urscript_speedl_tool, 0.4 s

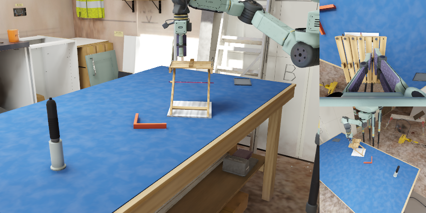R 96 280 1615, 1 100 -1, 13 0 99, 6. Base. Camera 529, 0 32 95, 100 1 0

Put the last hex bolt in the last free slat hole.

speedl(in_tool([0.015, -0.021, 0.000, 0.00, 0.00, 0.01]), a=5)
rq_move(254)
set_base([0.000, 0.000, 0.000])
